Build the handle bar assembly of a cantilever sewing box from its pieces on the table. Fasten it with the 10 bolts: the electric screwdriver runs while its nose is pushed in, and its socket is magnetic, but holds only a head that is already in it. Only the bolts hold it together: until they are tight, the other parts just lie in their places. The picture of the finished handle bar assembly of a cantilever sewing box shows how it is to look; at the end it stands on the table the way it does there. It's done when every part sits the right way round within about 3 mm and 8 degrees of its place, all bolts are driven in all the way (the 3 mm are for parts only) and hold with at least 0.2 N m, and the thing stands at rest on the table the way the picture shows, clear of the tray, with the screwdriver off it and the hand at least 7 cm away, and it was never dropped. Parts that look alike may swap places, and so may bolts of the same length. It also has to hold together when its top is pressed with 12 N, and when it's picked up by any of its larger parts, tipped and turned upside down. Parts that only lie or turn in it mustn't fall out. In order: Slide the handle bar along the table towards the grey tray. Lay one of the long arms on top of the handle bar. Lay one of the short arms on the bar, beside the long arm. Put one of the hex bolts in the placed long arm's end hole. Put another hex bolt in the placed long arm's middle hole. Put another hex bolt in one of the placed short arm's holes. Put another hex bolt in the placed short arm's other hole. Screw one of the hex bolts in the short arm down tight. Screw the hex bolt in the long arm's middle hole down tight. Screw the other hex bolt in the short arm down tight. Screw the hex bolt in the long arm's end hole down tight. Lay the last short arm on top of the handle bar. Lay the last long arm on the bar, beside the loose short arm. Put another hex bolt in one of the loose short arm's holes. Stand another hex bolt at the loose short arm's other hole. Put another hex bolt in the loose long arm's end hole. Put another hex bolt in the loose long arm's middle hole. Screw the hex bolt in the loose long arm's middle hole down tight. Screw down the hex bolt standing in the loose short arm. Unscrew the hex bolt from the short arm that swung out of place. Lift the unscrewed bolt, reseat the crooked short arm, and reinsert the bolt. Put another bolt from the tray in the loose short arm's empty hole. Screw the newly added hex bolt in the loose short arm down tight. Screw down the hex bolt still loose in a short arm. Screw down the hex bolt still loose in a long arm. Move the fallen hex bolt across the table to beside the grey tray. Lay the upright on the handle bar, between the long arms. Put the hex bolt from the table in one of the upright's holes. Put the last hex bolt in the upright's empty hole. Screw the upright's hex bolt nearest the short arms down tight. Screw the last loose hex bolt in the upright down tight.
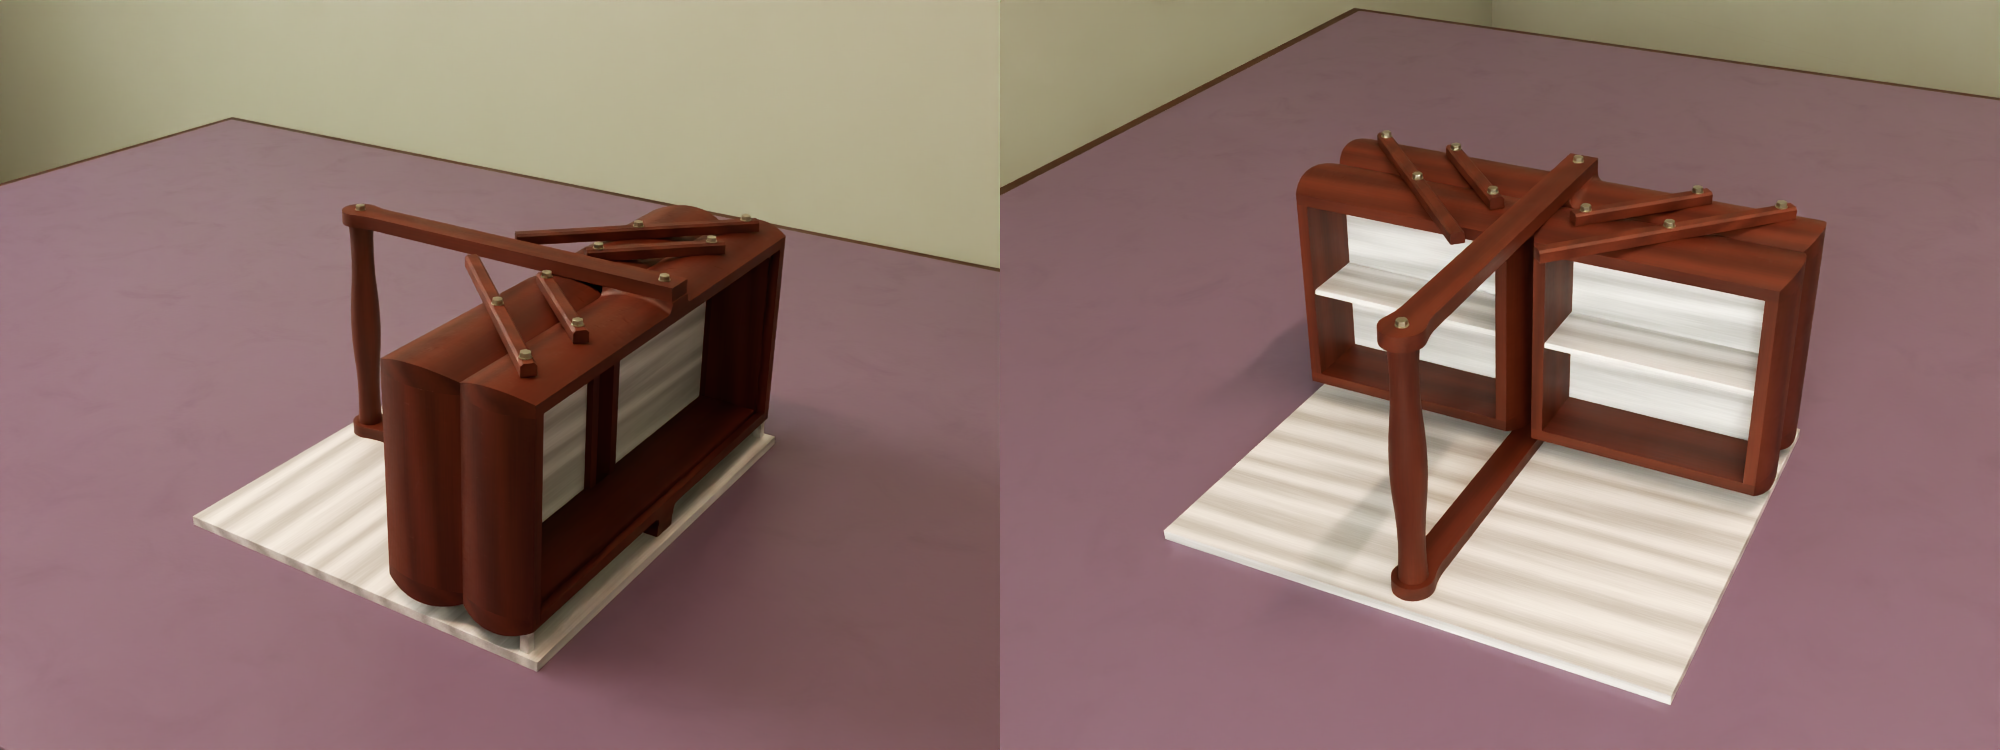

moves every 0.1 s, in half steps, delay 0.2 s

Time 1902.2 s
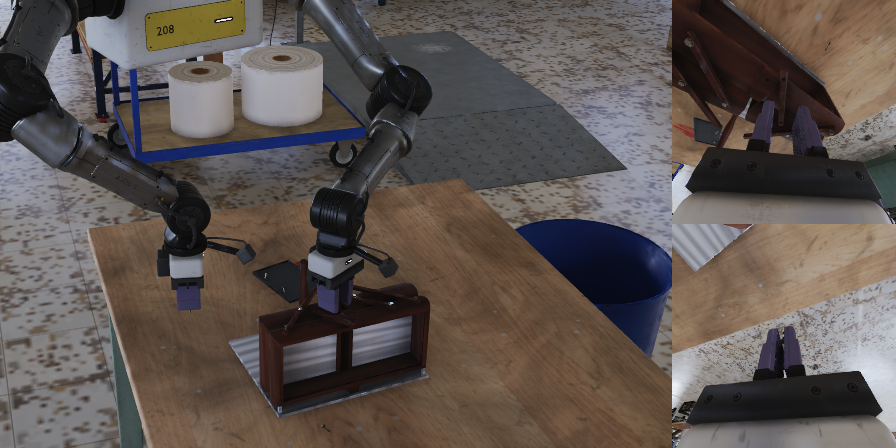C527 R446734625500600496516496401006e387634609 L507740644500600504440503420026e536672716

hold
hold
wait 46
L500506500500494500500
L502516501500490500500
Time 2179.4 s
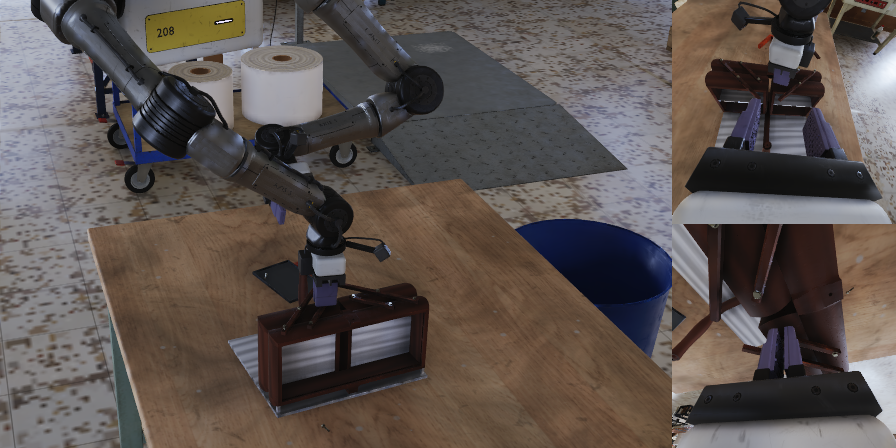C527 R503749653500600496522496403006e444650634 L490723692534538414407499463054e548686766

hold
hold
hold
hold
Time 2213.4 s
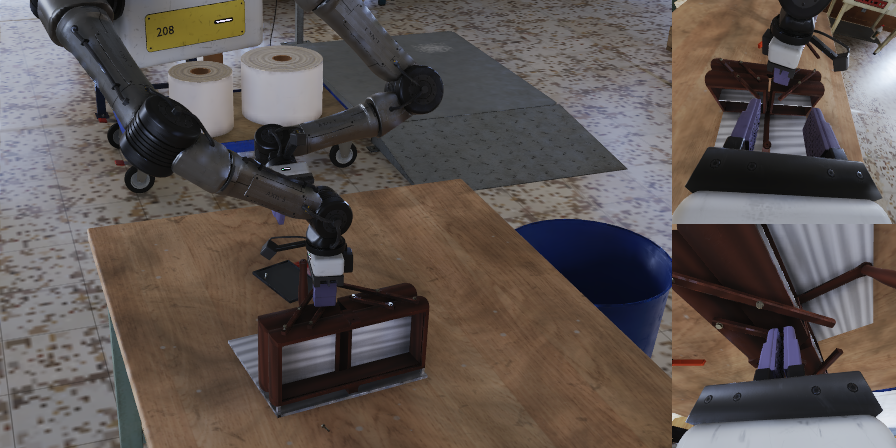C527 R505749657500600504505496600005e437659634 L490723692534538414407499463054e548686766

R504502498501620498500
R504502498500618500500
R504502498498620499500e489520504
R503502500498620499500
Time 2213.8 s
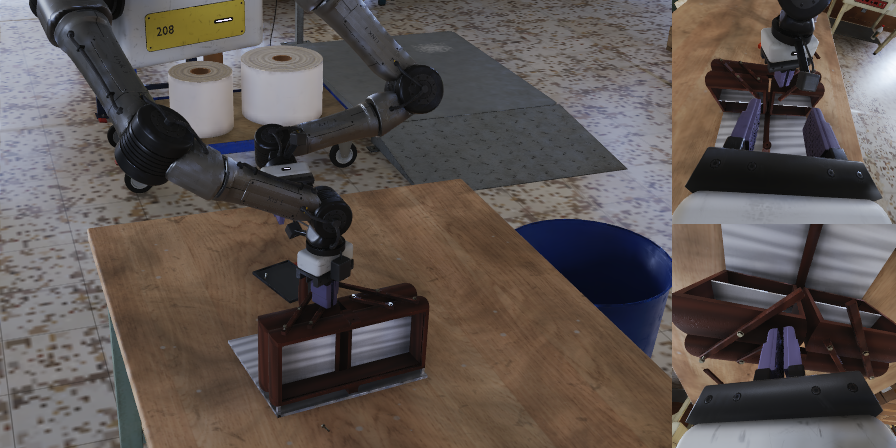C527 R506749655503600501587496549005e435663635 L490723692534538414407499463054e548686766

R503502500500618497500
R502502501501620498500e488522508
R503500503500620500500
R503500503500618500514
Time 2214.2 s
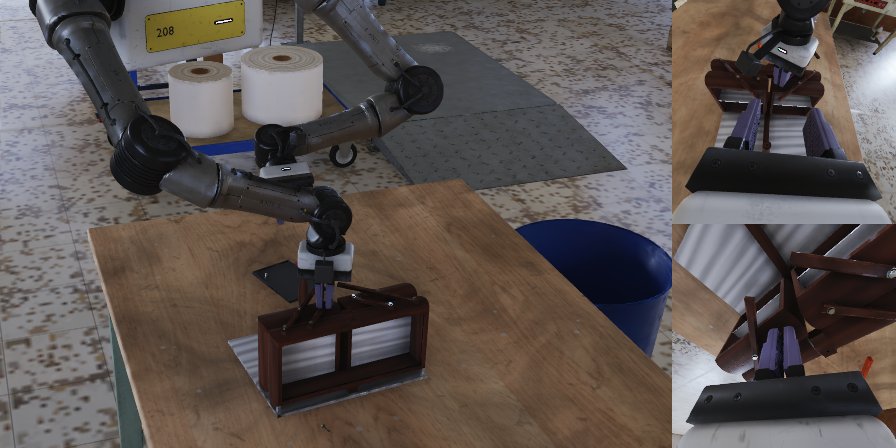C527 R505749654503600498593496462005e432668636 L490723692534538414407499463054e548686766

R504500501500558497505
R503500500501462498500e505488494
R503498500500400500500
R503496500500382500500
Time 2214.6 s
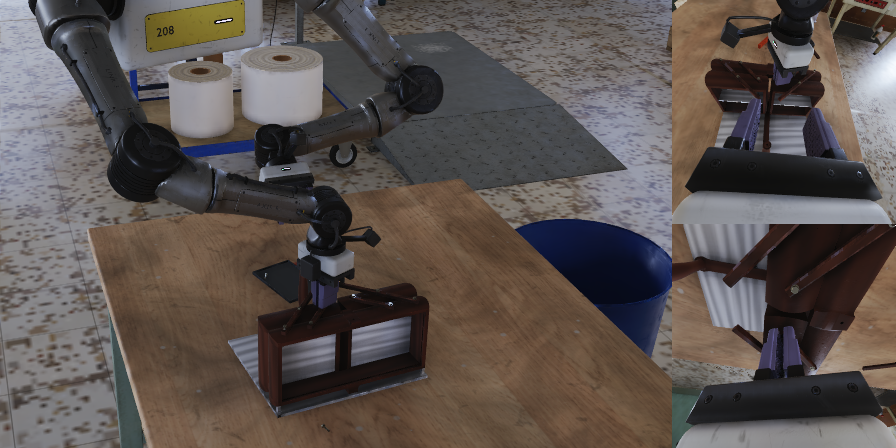C527 R505749654503600498586496450005e431670637 L490723692534538414407499463054e548686766

R503496500501378498500e514472491
R503496500501378498500
R503496500500378500500
R502498501500380500500e514476493
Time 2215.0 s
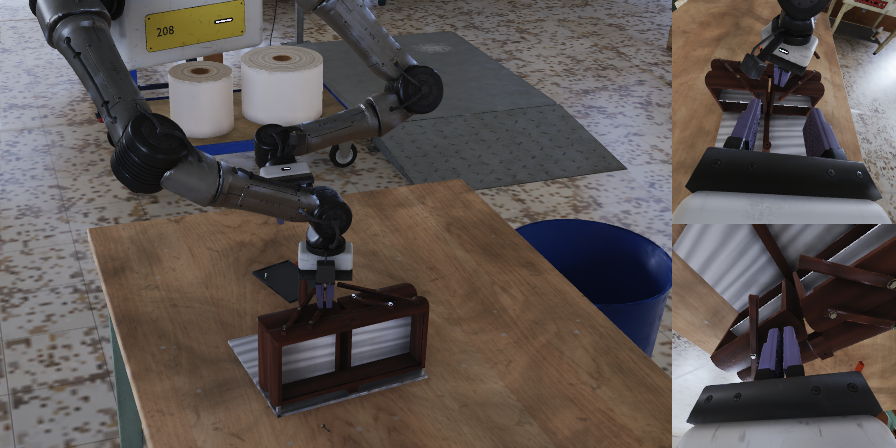C527 R506748655504600501593495537010e434665635 L490723692534538414407500463054e548685766

R500500500500382500500
R498500499500382500500
R497500500500382500500e511480496
R499500502500380500500
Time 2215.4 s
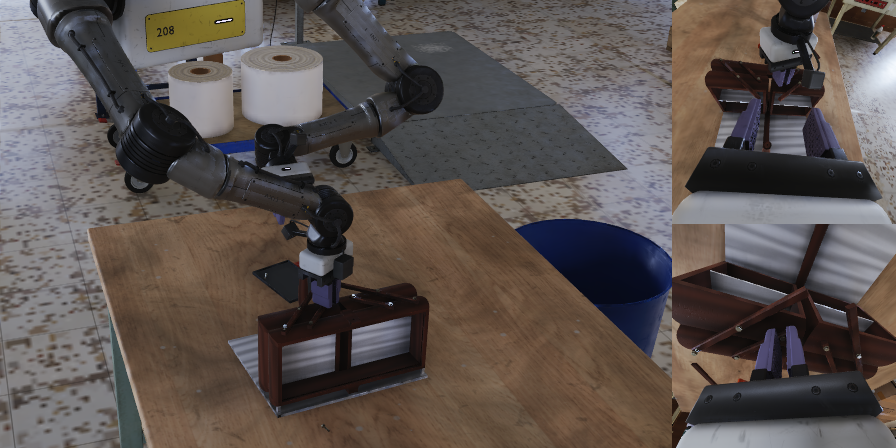C527 R506748657502600504529495596010e436661634 L490723692534538414407499463054e548686766

R501500498500380500500
R500500500500380500500e513482501
R500500500500382500500
R501498498500382500500
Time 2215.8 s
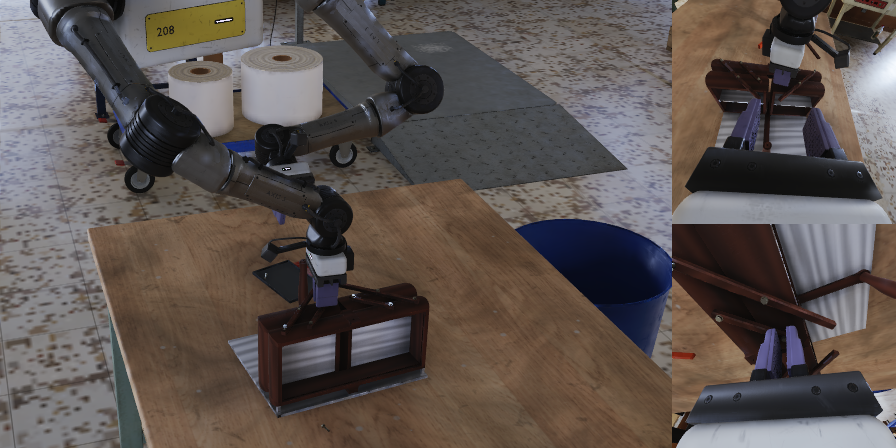C527 R504748657499600504453496588010e438657633 L490723692534538414407500463054e548685766

R498500499500380500500e511486499
R500500500500380500500
R500500500500380500500
R499500502500380500500e510488501
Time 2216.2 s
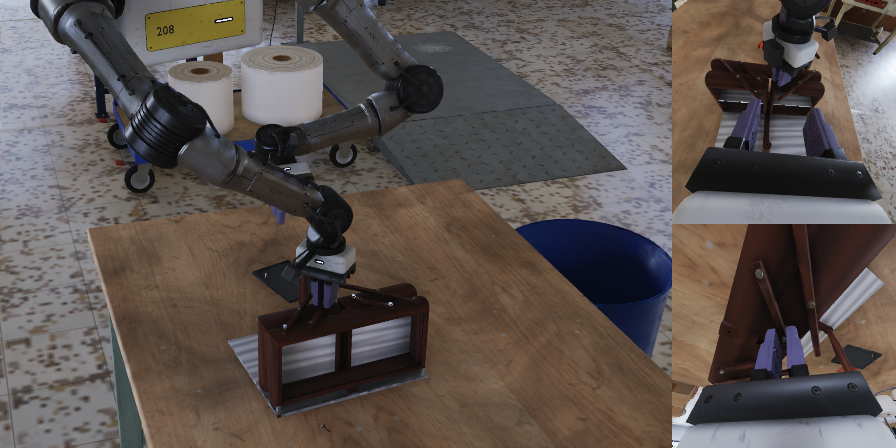C527 R503748656496600501400496507010e441654633 L490723692534538414407499463054e548686766

R499500502500380500500
R501498498500382500500
R501500498500382500500e509488502
R500502500500380500490
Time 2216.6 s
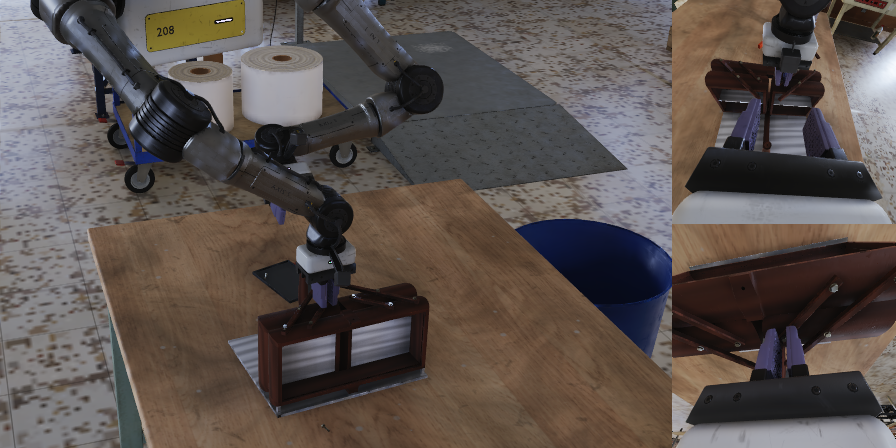C527 R502748655497600498432496427010e442652634 L490723692534538414407500463054e548686766

R500502500500380500500
R500502500500382500500e509492502
R500500500500412500500
R502500501500460500500
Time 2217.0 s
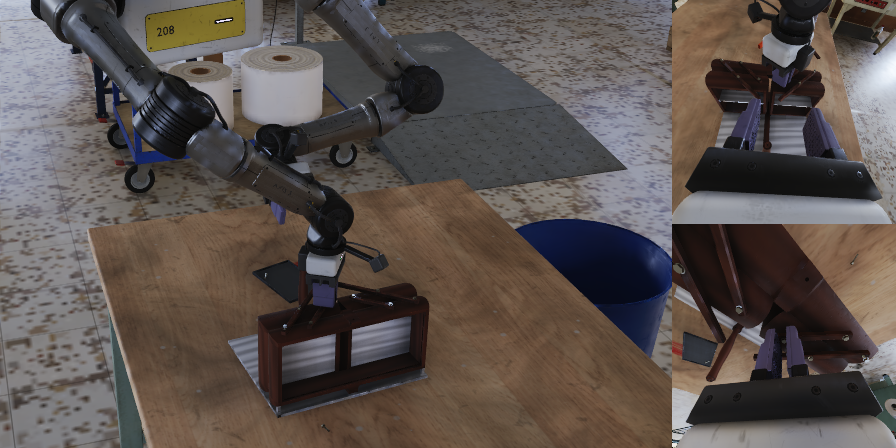C527 R503749653499600496504496400008e444650634 L490723692534538414407499463054e548686766

R501500498500490500500
hold
hold
hold
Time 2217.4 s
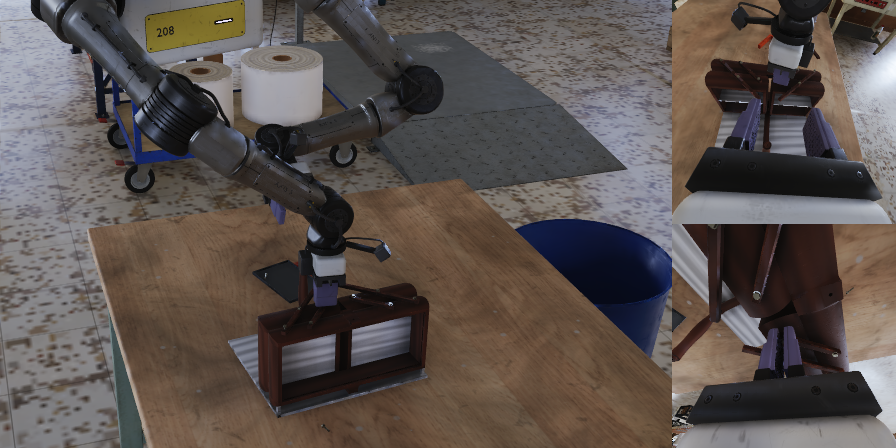C527 R504749653500600496522496403005e444649634 L490723692534538414407499463054e548686766

hold
hold
hold
hold
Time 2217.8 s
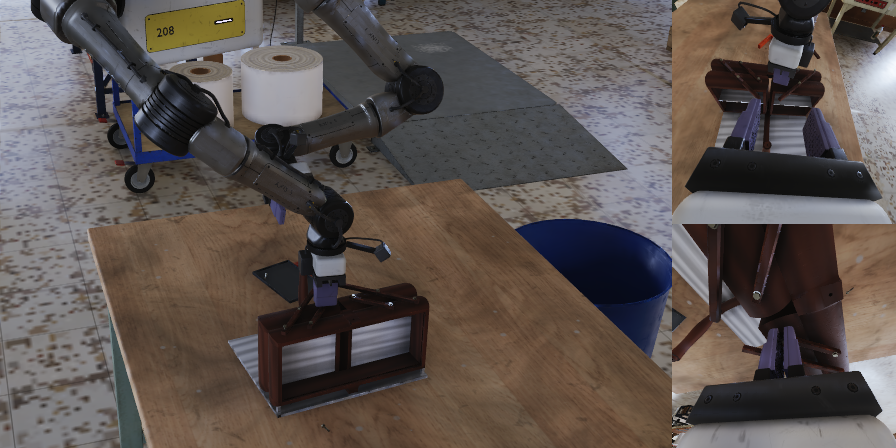C527 R504749653500600496522496403005e444649634 L490723692534538414407499463054e548686766

hold
R501500498500502500500
R501500498500536500500
R501500498500584500500e497504500
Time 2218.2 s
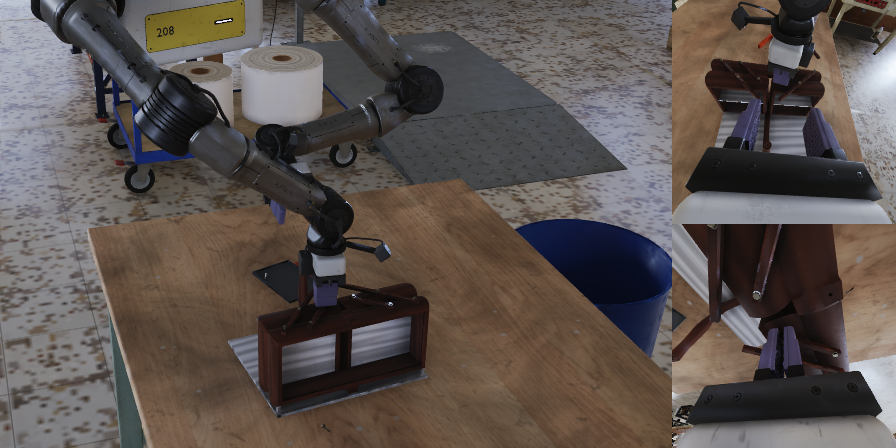C527 R503749653500600496521496402005e444649634 L490723692534538414407499463054e548686766

R500502500500612500500
R500500500500618500500
R500500500500620500500e496508499
R502502501500620500500
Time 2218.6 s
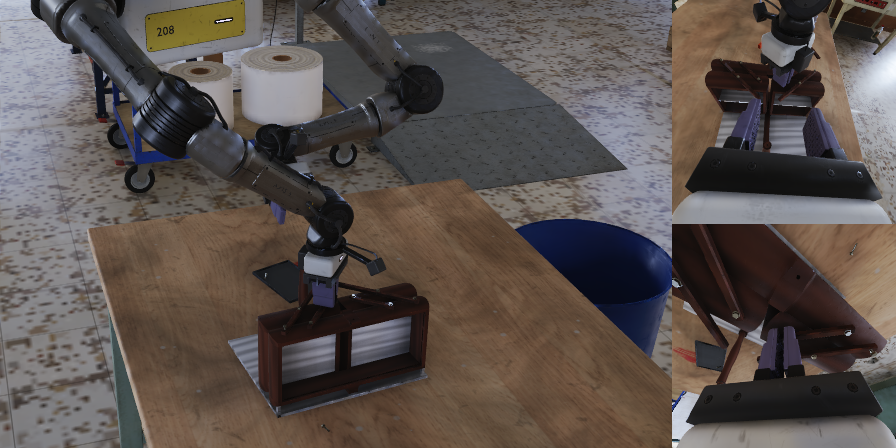C527 R502749654497600497441496420005e443651634 L490723692534538414407499463054e548686766

R502502501500618500500
R500500503500618500500e493510499
R500500503500620500500
R503500503500620500500e493510499
